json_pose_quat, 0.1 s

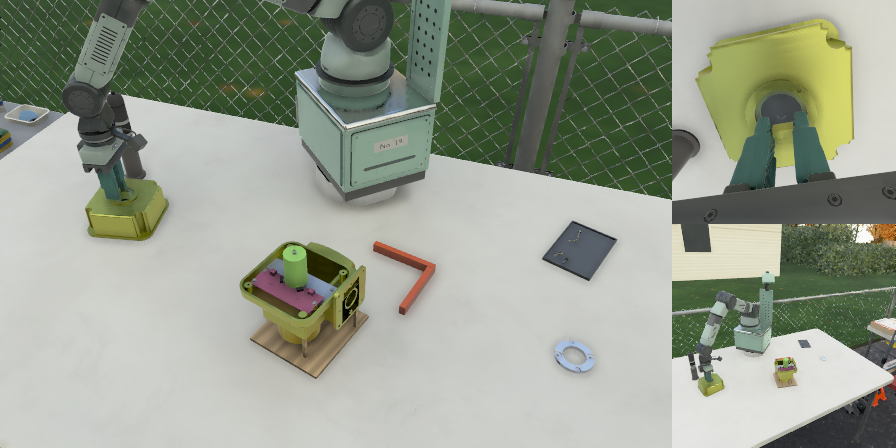R 521 -93 76, 0 0 -100, 54 84 0, 21. Camera 514 995 810, -32 -69 -65, -91 42 0
{"arm": {"position": [0.521, -0.093, 0.076], "rotation": [0.002, 0.280, 0.960, -0.001], "gripper": 0.021}}

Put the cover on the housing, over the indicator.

{"arm": {"gripper": 0.000}}
